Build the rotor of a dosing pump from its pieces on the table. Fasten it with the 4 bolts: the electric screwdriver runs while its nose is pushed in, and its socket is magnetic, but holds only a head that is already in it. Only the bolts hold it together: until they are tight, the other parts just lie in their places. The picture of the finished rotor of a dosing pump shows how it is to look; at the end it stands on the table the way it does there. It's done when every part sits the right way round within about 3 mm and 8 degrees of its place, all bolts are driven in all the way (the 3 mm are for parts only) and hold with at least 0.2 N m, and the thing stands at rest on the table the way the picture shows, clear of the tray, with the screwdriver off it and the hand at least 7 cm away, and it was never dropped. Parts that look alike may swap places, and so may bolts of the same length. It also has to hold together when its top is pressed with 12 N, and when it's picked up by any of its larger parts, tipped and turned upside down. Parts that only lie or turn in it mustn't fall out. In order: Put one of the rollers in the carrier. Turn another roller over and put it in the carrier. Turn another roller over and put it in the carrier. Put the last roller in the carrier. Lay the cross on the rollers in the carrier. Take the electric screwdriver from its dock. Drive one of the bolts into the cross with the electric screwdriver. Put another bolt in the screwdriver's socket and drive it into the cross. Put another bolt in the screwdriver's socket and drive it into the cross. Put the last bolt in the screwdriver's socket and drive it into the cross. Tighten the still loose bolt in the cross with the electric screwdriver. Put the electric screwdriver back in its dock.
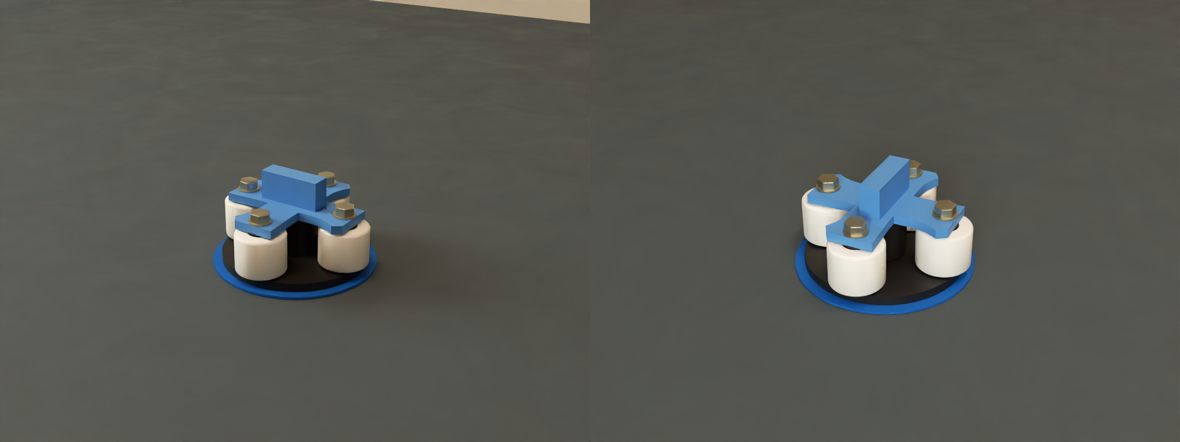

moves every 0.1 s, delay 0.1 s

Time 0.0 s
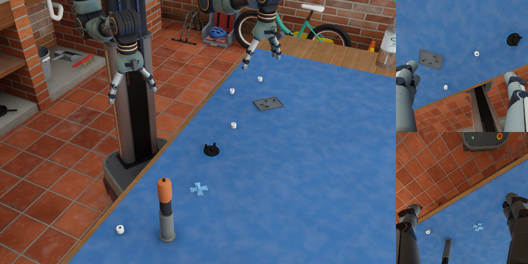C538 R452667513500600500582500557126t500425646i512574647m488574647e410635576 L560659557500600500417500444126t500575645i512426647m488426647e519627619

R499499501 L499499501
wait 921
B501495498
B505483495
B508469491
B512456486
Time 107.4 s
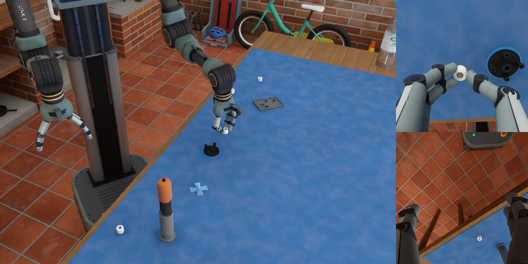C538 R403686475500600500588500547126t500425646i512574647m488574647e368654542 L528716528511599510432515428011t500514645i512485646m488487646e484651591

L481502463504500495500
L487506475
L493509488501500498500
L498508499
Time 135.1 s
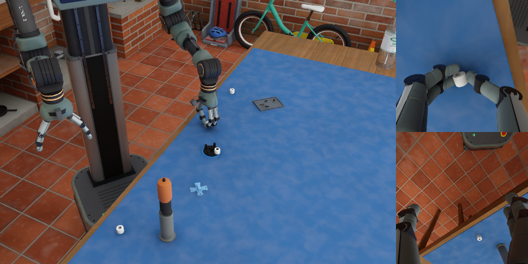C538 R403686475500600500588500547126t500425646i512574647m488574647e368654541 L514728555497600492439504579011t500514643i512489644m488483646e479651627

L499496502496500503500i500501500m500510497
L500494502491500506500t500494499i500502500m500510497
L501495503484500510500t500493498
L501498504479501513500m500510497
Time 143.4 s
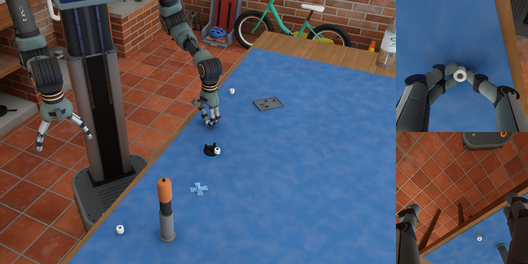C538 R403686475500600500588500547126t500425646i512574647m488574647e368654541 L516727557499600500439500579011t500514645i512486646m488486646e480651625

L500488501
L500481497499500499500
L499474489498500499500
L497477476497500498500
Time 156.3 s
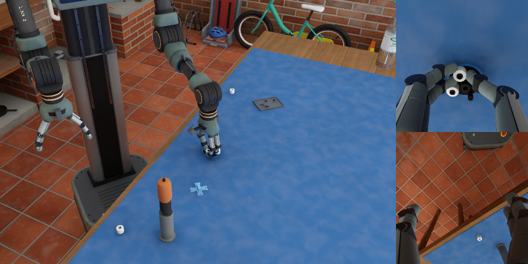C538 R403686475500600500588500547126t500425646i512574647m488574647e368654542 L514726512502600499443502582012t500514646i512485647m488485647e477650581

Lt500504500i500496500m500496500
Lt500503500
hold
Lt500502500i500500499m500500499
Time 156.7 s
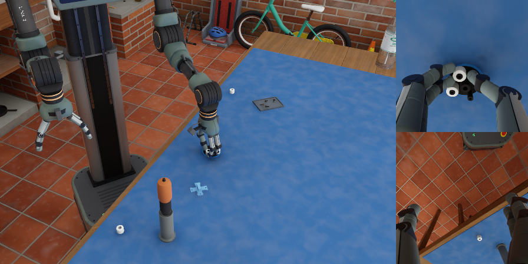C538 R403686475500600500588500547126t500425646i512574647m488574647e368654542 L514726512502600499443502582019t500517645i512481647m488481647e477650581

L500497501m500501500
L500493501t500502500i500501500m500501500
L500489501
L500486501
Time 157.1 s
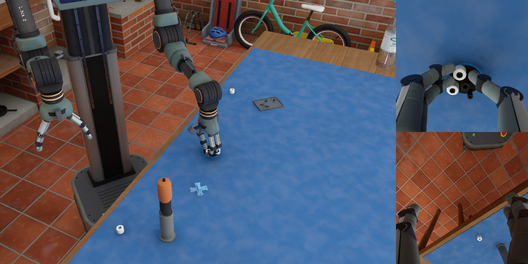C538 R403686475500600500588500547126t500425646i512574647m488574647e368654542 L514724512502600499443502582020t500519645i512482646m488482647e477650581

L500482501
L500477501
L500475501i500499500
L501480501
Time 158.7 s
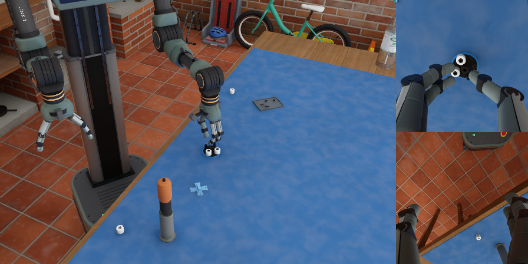C538 R405686473500600500587500549126t500425646i512574647m488574647e368654540 L516712513501600498441502581021t500519645i512481647m488482647e476651582

B525456557
B529450566
B529450566
B527453562
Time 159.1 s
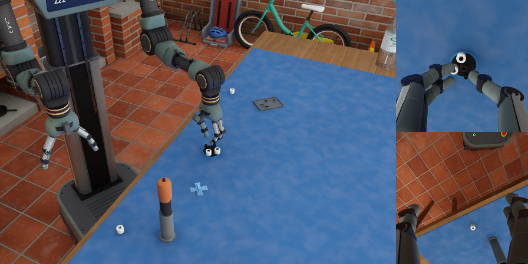C538 R413686455500600500578500563126t500425646i512574647m488574647e367654518 L516712513502600499428502570021t500519645i512481647m488482647e467651577

B521462551
B514474536
B507487518
hold
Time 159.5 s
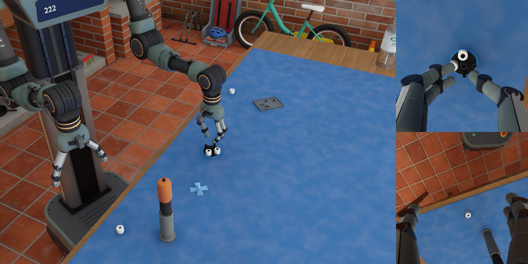C538 R423686443500600501568499573126t500425646i512574647m488574647e369654498 L517712514502600500419502559021t500519645i512481647m488482647e458651570

hold
hold
hold
hold
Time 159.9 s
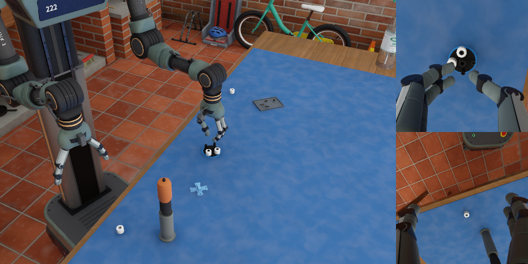C538 R423686445500600500568500573126t500425646i512574647m488574647e369654497 L517712516502600499419502559021t500519645i512481647m488482647e458651570

hold
hold
hold
hold
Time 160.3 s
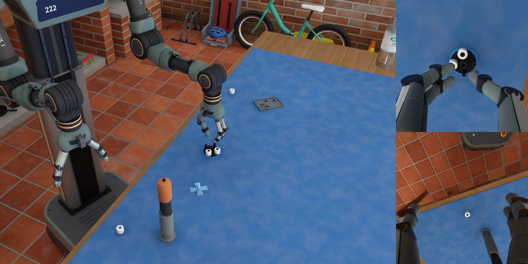C538 R423686444500600500568500573126t500425646i512574647m488574647e369654496 L517712515502600499419502559021t500519645i512481647m488482647e458651570

hold
hold
hold
hold
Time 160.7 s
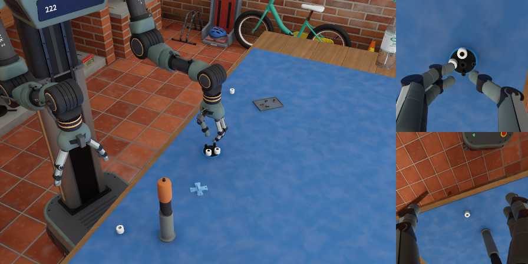C538 R423686444500600500568500573126t500425646i512574647m488574647e369654496 L517712515502600499419502559021t500519645i512481647m488482647e458651570

hold
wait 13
Lt500502500i500499500m500498500
L502500512500498500500t500508500i500493500m500492500
L505501527500496500500
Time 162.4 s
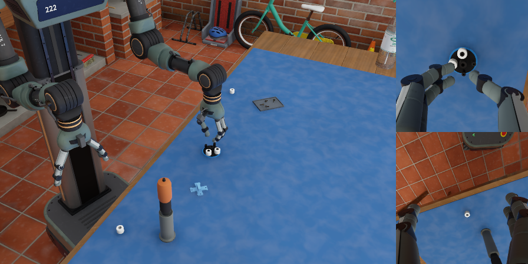C538 R423686444500600500568500573126t500425646i512574647m488574647e369654496 L517712515502600499419502559022t500520645i512481647m488481647e458651570

L508501541500494500500
L511500548499492500500
L513500551499492501500
L513500551500492501500
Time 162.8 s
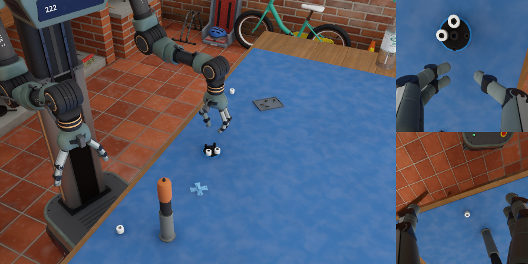C538 R423686444500600500568500573126t500425646i512574647m488574647e369654496 L521712532502600499414502551036t500527645i512475647m488474647e460652583

L513500553500491501500
L512501551500492500500
L512502551500492500500
L512502551500492500500
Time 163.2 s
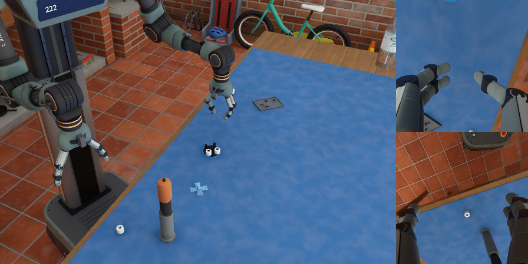C538 R423686444500600500568500573126t500425646i512574647m488574647e369654496 L527713554501600499409502540036t500527645i512474647m488474647e466649604

L512501551500492501500
L511500551500492501500
L512500551500491500500
L512500553500491500500
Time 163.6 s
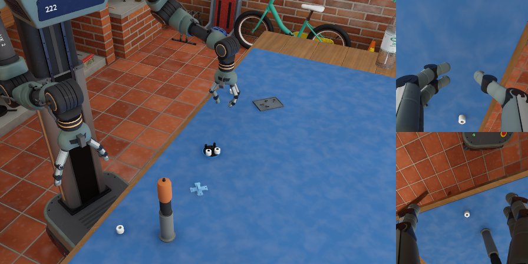C538 R423686444500600500568500573126t500425646i512574647m488574647e369654496 L532714576500600499404501529036t500527645i512474647m488474647e472640623

L512500551500492500500
L511500550500492500500
L512501551500492500500
L512501550499492500500
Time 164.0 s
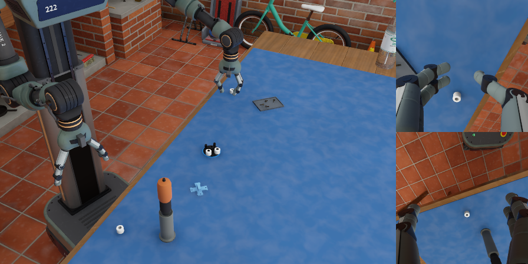C538 R423686444500600500568500573126t500425646i512574647m488574647e369654496 L538714597500600499401500517036t500527645i512474647m488474647e477626638

L512504548500492500500
L510509543500493500500
L506513529500495500500
L502515514
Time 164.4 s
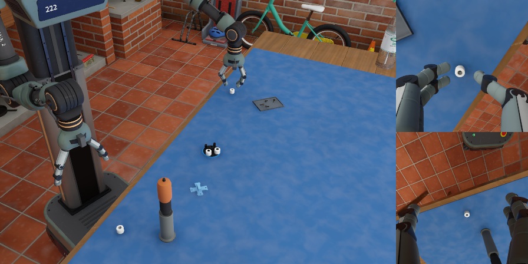C538 R423686444500600500568500573126t500425646i512574647m488574647e369654496 L543718617500600499400500506036t500527645i512474647m488474647e480618643

L499511503
L498504500
hold
hold
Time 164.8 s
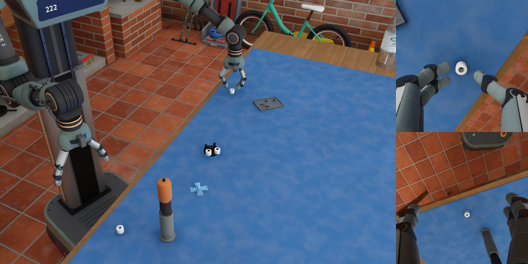C538 R423686444500600500568500573126t500425646i512574647m488574647e369654496 L543722618500600499400500505036t500527645i512474647m488474647e479621641

hold
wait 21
L499499500
L500503499
L500509497500500499500
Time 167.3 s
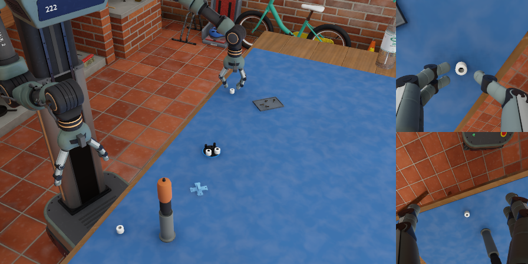C538 R423686444500600500568500573126t500425646i512574647m488574647e369654496 L543722618500600499400500505036t500527645i512474647m488474647e479622641

L500512496500499498500
L500512497t500498500i500503500m500503500
L499508499t500489500i500511500m500511500
Lt500488500i500512500m500512500
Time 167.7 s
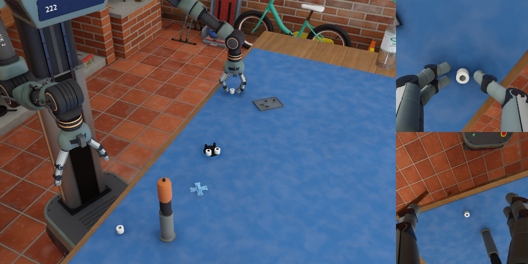C538 R423686444500600500568500573126t500425646i512574647m488574647e369654496 L544727617502600499400502504034t500526645i512476647m488475647e478626637

L499499500t500497500i500501500m500501500
Lt500496499i500504499m500504499
Lt500492497i500507498m500507498
Lt500488496i500511497m500511497
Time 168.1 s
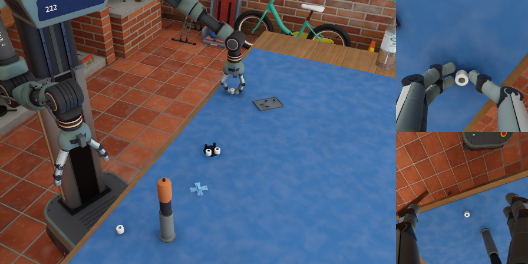C538 R423686444500600500568500573126t500425646i512574647m488574647e369654496 L544727617502600499400502504018t500518645i512483647m488482646e478627637

hold
L499498500m500510497
L499492500m500511496
L498484499499500499500m500512496
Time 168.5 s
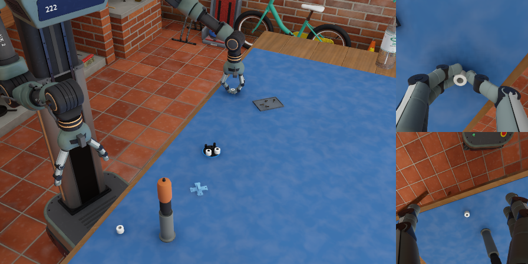C538 R423686444500600500568500573126t500425646i512574647m488574647e369654496 L544727617502600499400502504009t500514644i512492644m488483647e478627637

L495477490495501499500i500501500
L490475478489503499500
L485481465484505498500
L481490455479506498500
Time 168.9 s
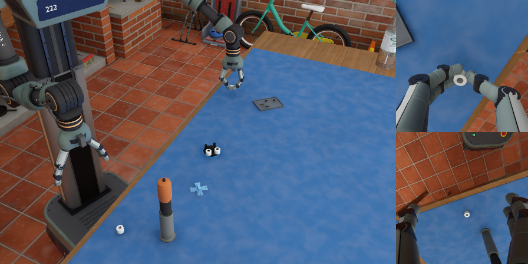C538 R423686444500600500568500573126t500425646i512574647m488574647e369654496 L542718611503599489400504507008t500514644i512493644m488483647e479619644

L480497450477506498500i500501500
L481499450476506497500
L481499451476506497500
L481499451476506497500m500512496
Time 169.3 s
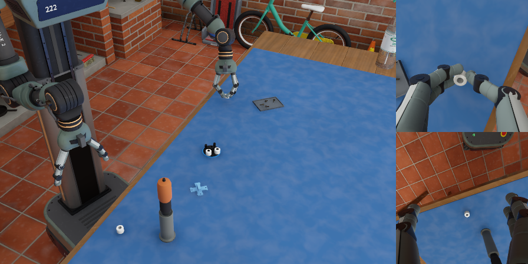C538 R423686444500600500568500573126t500425646i512574647m488574647e369654496 L534717589504590457401511513008t500514644i512494644m488483647e475618646

L482500450476506497500
L482501450477506498500
L482502450477506498500
L481502447476506497500t500493498
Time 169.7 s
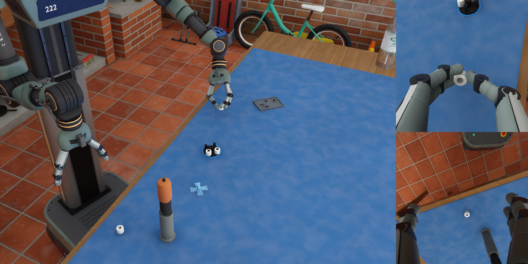C538 R423686444500600500568500573126t500425646i512574647m488574647e369654496 L527718568502571430403519516008t500514644i512494644m488483647e468629641

L481503448477506497500
L481505451478506497500
L486513464484505497500
L491521477490503498500i500499500m500511496
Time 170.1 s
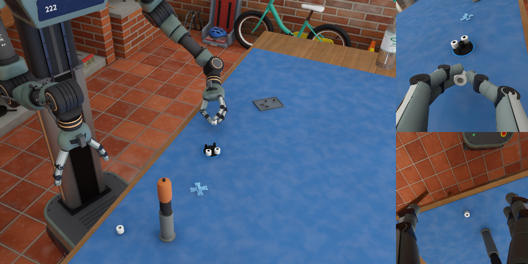C538 R423686444500600500568500573126t500425646i512574647m488574647e369654496 L519720546498544410406528516008t500514645i512494644m488484647e463642626

L496520490496502499500t500494498m500510497
L498515496t500495498m500509497
L500508500t500498499m500504499
Lt500501500m500499500
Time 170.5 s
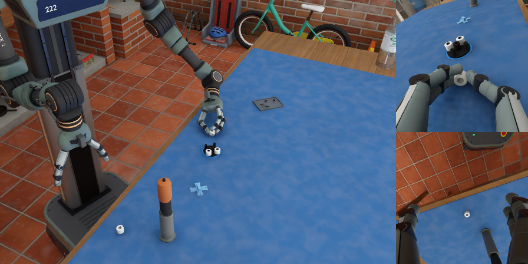C538 R423686444500600500568500573126t500425646i512574647m488574647e369654496 L518727542496539408406531517009t500514645i512493644m488483647e466647612

L499500501t500502500i500499500m500498500
Lt500503500i500497500m500497500
Lt500504500i500495500m500496500
Lt500505500i500490501m500496499
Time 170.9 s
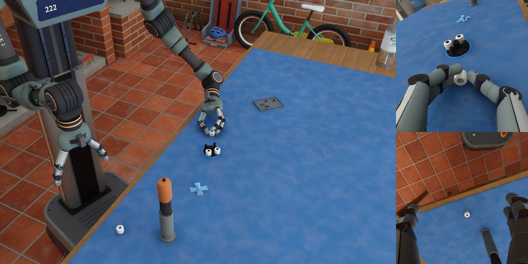C538 R423686444500600500568500573126t500425646i512574647m488574647e369654496 L518728542496539408406531517013t500517645i512492644m488481647e466647611

Li500490502m500499499
Li500491502
hold
Lt500504500i500494501m500498500
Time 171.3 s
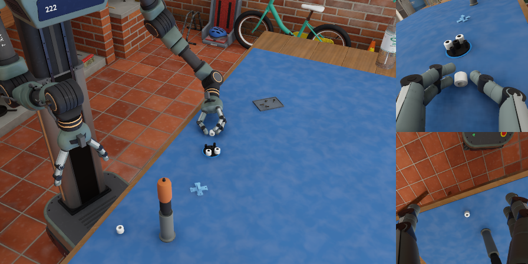C538 R423686444500600500568500573126t500425646i512574647m488574647e369654496 L518728542496539408406531517024t500521645i512482646m488479646e466647611

L499498500505500500500t500505501i500494501m500496501
L499497499513500500500m500496500
L499495498519500499500
L499494498524500498500t500503500m500499500
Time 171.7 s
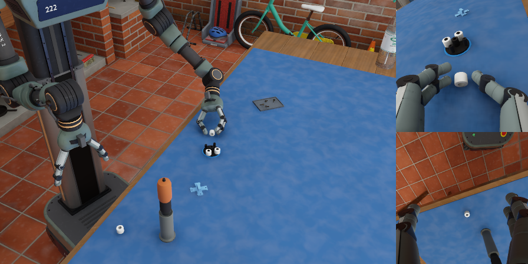C538 R423686444500600500568500573126t500425646i512574647m488574647e369654496 L518727541496550413406528521031t500524645i512476647m488476647e464647614

L499494497525500498500t500503500
L500495496525500498500t500501500
L500497496526500498500
L501499496527500498500
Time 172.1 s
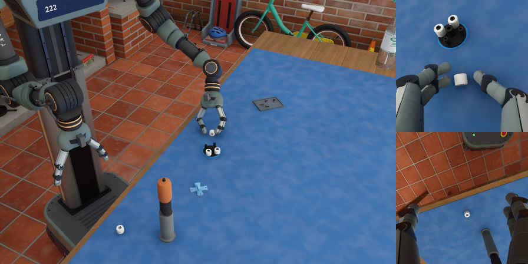C538 R423686444500600500568500573126t500425646i512574647m488574647e369654496 L518726541497577437407522530035t500527646i512475647m488475647e461646619

L501500497528500498500
L500502497529499498500
L499503497527499498500
L499502497523500499500
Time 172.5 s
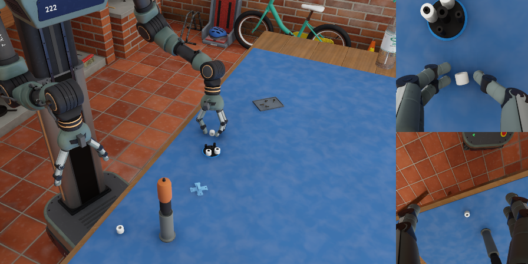C538 R423686444500600500568500573126t500425646i512574647m488574647e369654496 L518727540500596472407511536034t500526646i512475647m488475647e459650608

L499502499517500500500
L499501500509500500500
hold
hold
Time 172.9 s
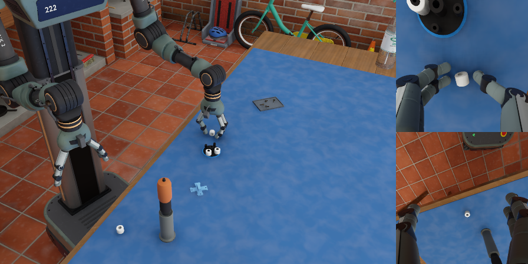C538 R423686444500600500568500573126t500425646i512574647m488574647e369654496 L518727540501600491407504538034t500526645i512475647m488475647e459653595

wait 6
Lt500502500
hold
hold
hold
Lt500502501
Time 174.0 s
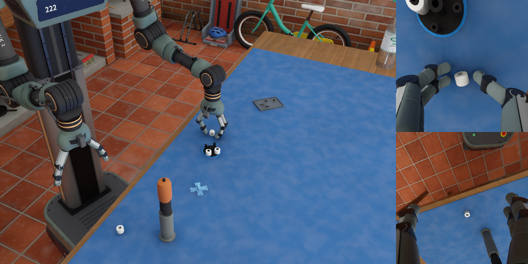C538 R423686444500600500568500573126t500425646i512574647m488574647e369654496 L518727540501600491407504538034t500526645i512475647m488475647e459653595

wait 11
L500500500500503499500
L500501500500506499500t500498501i500504500m500503500
L499501500500506499500t500489500i500512500m500512500
Lt500497499i500502499m500502499
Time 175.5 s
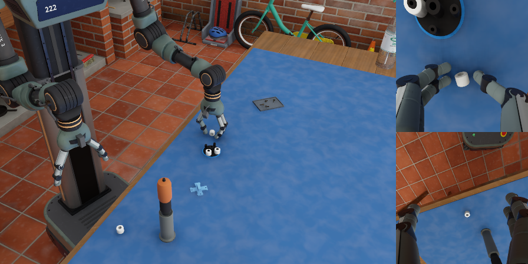C538 R423686444500600500568500573126t500425646i512574647m488574647e369654496 L518727539501600491409504542032t500526646i512477647m488476647e459653594

L501501501t500491497i500505498m500505498
Lt500487495i500508497m500508497
Lt500487496
Lt500492498
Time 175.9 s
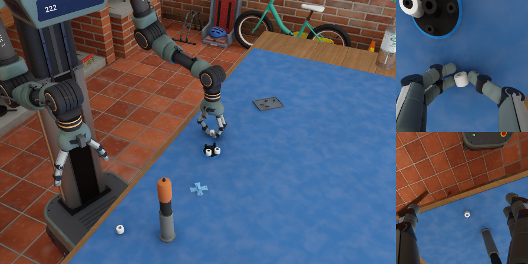C538 R423686444500600500568500573126t500425646i512574647m488574647e369654496 L518728540501600491410504544014t500515643i512485645m488483645e458653594

hold
Lm500509498
L499496501496499500500t500495499i500501500
L499494502490499500500i500501500
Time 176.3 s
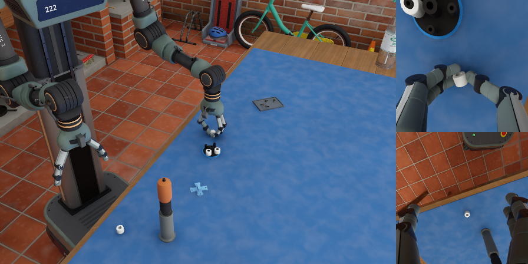C538 R423686444500600500568500573126t500425646i512574647m488574647e369654496 L518728540501600491410505544011t500514643i512490644m488483646e458653595

L499495504482498501500t500494498i500502500m500509497
L499497504475497501500m500510497
L499498505472496502500t500493498
L499499504471496502500i500501500
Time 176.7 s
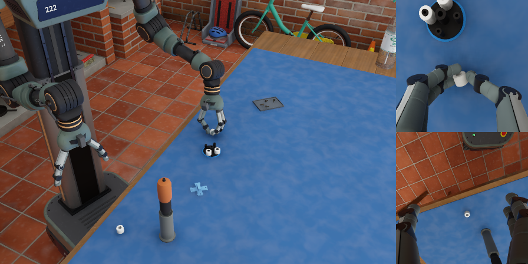C538 R423686444500600500568500573126t500425646i512574647m488574647e369654496 L518726540501593464409515538010t500514644i512491644m488483646e459651607

L499500504472497502500
L499500504473497501500i500501500m500511496
L499501504475496501500m500512496
L499502504476496501500i500501500
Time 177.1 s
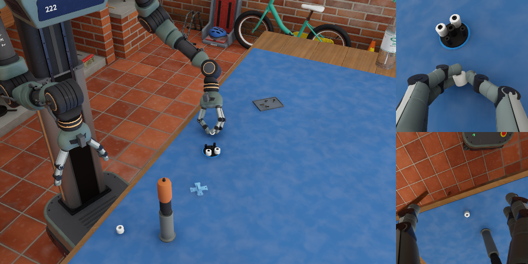C538 R423686444500600500568500573126t500425646i512574647m488574647e369654496 L518726541501573431407525525009t500513644i512492644m488483647e459646620

L500503503477497501500t500493498
L501503502482497500500i500501500
L500504501488498500500t500495498m500508498
L499502500493499500500t500499499i500499500m500502499
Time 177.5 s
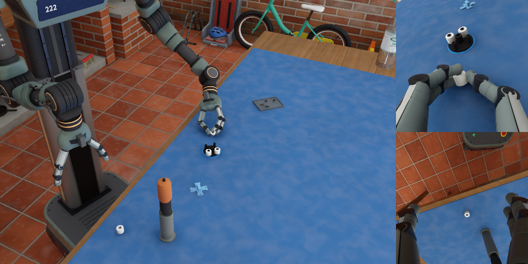C538 R423686444500600500568500573126t500425646i512574647m488574647e369654496 L519728542504550414405529513008t500514645i512493644m488484647e460647618

Lt500501500i500498500m500499500
Lt500503500i500497500m500498500
Lt500504500i500496500m500497500
Lt500504500i500495501m500496500
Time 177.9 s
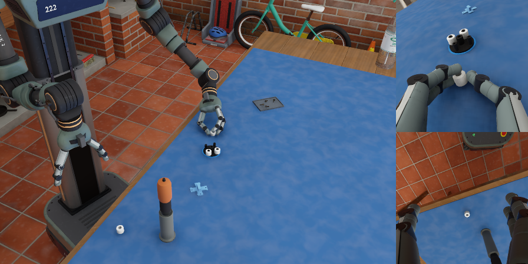C538 R423686444500600500568500573126t500425646i512574647m488574647e369654496 L519728542504546412405530511012t500516645i512491644m488481647e461647616

Li500496500m500497500
Lt500503500m500499500
Li500499500
Lt500503500
L499499500503500500500t500508501i500491502m500496500
